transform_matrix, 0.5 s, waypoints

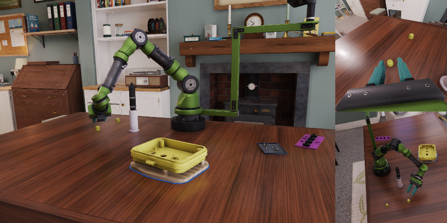R 202 -375 66, -63 -56 -54, -68 74 3, 36. Camera 1210 401 343, -90 -38 -20, -38 92 -2
matrix: -0.382 -0.675 -0.631 0.202 -0.384 0.737 -0.556 -0.375 0.841 0.030 -0.541 0.066; gripper: 0.036

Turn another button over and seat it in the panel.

matrix: -0.365 -0.674 -0.642 0.185 -0.340 0.739 -0.582 -0.400 0.867 0.006 -0.498 0.033
